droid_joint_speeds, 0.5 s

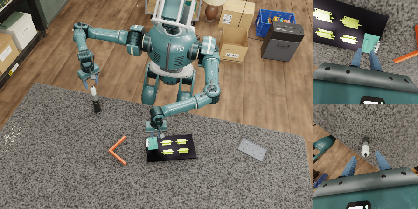R joints 139 81 -124 114 -78 100 -22, 361 -393 256, 0 0 -100, 81 -58 0, 56. L joints 89 11 -98 72 -88 83 79, 518 19 108, -1 0 -100, 32 -95 0, 24. Torso joints 347. Base. Camera 1270 151 1359, -61 -11 -79, -22 98 3

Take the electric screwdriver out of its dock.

[-0.30, 0.08, -0.11, 0.11, -0.25, -0.33, 0.00, 0.49, 0.00, 0.00, 0.00, 0.00, 0.00, 0.00, 0.00, 0.78, 0.000, 0.000, 0.000, 0.000]
